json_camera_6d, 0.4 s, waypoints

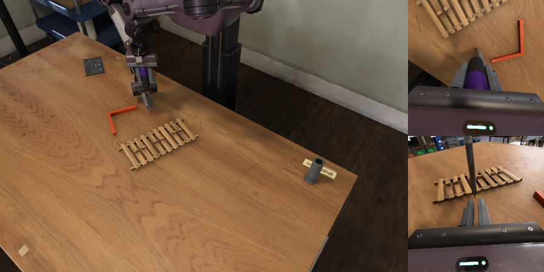R -241 -137 1329, 29 87 -40, -95 22 -21, 7. L -230 -223 1192, -1 67 75, -100 2 -3, 31. Base. Camera 964, 1 -66 -75
{"right": {"position": [-0.241, -0.137, 1.329], "rotation": [0.094, -0.446, -0.890, -0.951, 0.224, -0.212], "gripper": 0.007}, "left": {"position": [-0.230, -0.223, 1.192], "rotation": [0.032, 0.745, -0.666, -0.999, 0.019, -0.027], "gripper": 0.031}, "base": [0.000, 0.000, 0.000]}

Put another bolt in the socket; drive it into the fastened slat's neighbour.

{"right": {"position": [-0.295, -0.198, 1.383], "rotation": [-0.235, -0.217, -0.947, -0.933, 0.322, 0.158], "gripper": 0.009}, "left": {"position": [-0.177, -0.208, 1.171], "rotation": [-0.062, 0.743, -0.666, -0.998, -0.051, 0.036], "gripper": 0.000}, "base": [0.000, 0.000, 0.000]}
